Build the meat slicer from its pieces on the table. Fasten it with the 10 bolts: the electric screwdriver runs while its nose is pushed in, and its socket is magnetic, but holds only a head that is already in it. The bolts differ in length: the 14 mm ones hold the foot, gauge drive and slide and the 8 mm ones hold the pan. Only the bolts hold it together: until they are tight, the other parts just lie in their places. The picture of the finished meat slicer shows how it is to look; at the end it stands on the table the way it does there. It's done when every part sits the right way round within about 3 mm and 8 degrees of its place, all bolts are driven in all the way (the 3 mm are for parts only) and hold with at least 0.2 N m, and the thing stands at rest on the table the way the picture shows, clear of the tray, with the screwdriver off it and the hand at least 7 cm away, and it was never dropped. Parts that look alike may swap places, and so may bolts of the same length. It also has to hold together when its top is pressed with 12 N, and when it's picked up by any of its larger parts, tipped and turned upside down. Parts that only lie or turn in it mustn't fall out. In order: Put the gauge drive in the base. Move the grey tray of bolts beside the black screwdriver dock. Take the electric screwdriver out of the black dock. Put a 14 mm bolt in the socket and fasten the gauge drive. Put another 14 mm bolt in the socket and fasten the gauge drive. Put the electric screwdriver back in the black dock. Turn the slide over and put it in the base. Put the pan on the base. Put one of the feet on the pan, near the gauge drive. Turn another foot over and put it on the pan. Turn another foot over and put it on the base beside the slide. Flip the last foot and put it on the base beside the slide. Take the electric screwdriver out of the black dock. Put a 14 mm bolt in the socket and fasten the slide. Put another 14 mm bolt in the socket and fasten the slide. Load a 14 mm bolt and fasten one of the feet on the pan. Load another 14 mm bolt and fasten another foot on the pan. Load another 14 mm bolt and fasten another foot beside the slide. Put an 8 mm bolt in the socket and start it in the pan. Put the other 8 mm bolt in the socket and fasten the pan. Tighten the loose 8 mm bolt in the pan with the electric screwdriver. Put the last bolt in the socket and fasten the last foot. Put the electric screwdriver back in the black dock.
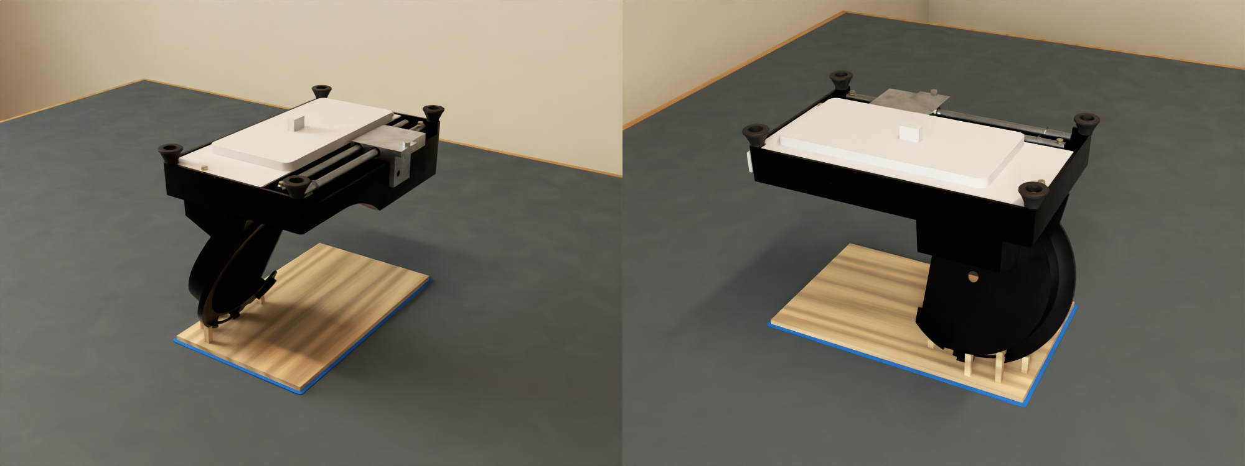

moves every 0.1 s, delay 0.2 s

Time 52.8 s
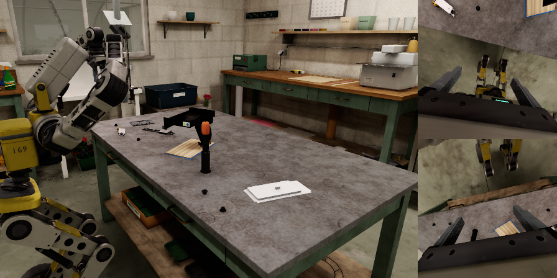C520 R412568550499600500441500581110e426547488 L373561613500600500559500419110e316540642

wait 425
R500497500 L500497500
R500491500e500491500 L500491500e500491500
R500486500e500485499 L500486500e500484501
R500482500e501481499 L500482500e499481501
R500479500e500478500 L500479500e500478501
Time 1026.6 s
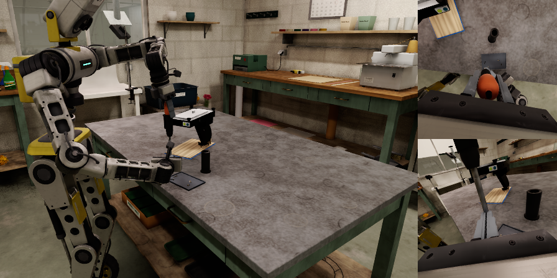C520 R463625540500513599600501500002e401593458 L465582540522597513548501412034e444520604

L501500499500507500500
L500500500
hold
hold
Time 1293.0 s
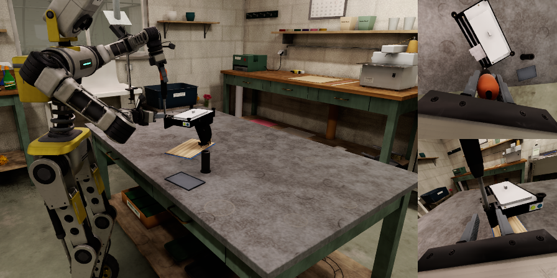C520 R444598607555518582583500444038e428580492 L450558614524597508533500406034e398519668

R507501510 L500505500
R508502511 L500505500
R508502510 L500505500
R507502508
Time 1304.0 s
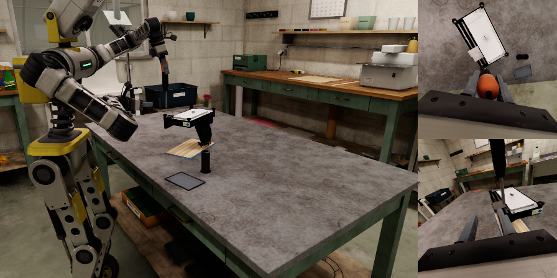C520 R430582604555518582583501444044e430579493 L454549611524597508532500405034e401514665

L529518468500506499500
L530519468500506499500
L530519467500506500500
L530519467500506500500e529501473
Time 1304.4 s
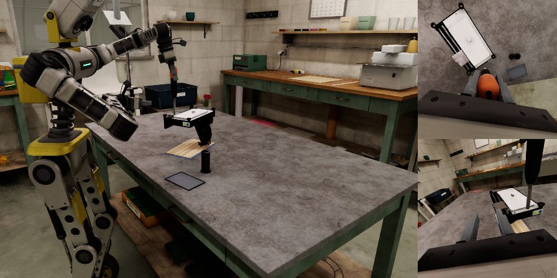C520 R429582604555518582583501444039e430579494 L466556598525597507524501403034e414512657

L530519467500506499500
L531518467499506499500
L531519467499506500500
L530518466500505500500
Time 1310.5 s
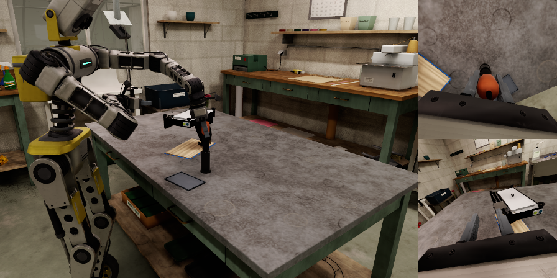C520 R429582604555518582583501444039e429578494 L501608559526597500501500400034e443536613

L500501500500500500519
L500499500
L499497500500500500506
L498489500
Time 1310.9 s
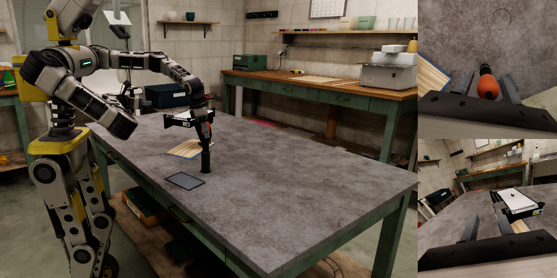C520 R429582604555518582583501444039e429578494 L501608559526597500501500400061e443536613

L497480500
L496473500
L495469500
L495466500
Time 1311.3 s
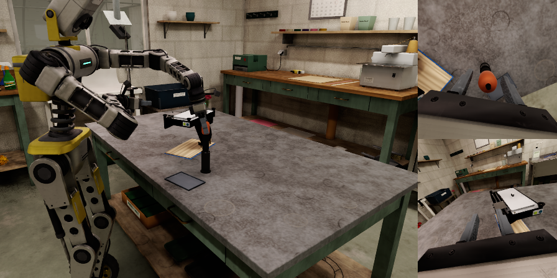C520 R429582604555518582583501444039e429578494 L500602559526597500501500400063e443534615

L496466501e498480504
L497472501
L497481501
L499490500
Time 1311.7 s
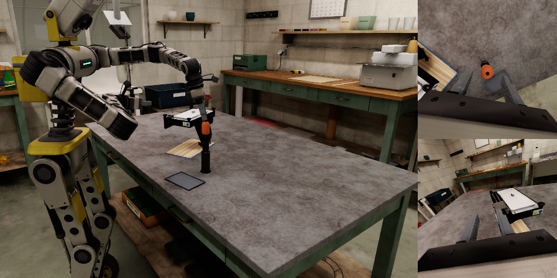C520 R429582604555518582583501444039e430578494 L498587559526597500501500400063e443526617

L500497500
hold
hold
hold
hold
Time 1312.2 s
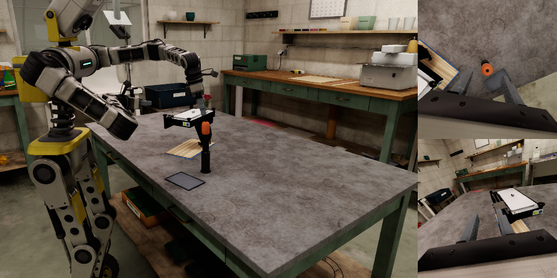C520 R429582604555518582583501444039e430578494 L498584559526597500501500400063e442523618

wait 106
R500500500500500500540
R500500500500500500540
R500500500500500500540
R500500500500500500540
R500500500500500500532
hold
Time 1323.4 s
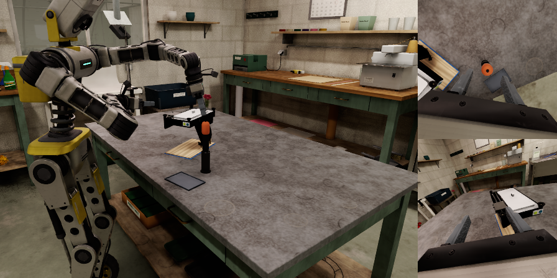C520 R429582604555518582583501444079e430578494 L498584559526597500501500400063e442523618

hold
hold
hold
hold
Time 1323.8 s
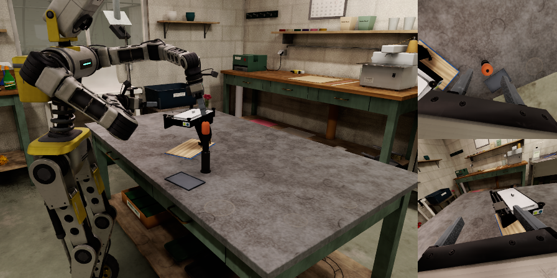C520 R429582604555518582583501444110e430578494 L498584559526597500501500400063e442523618

hold
hold
hold
hold
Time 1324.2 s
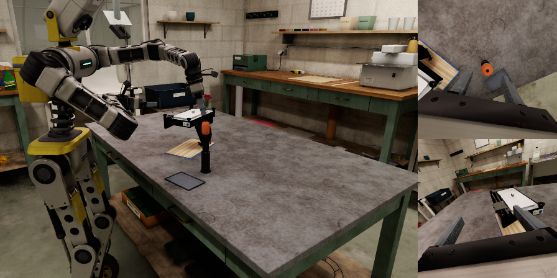C520 R429582604555518582583501444110e430578494 L498584559526597500501500400063e442523618

hold
hold
hold
hold
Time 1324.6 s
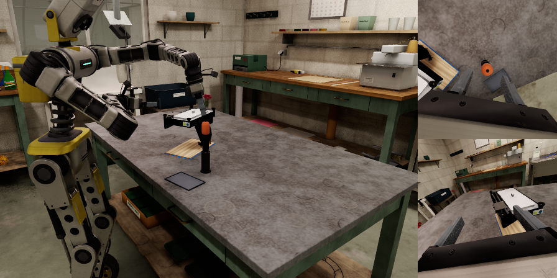C520 R429582604555518582583501444110e430578494 L498584559526597500501500400063e442523618

done
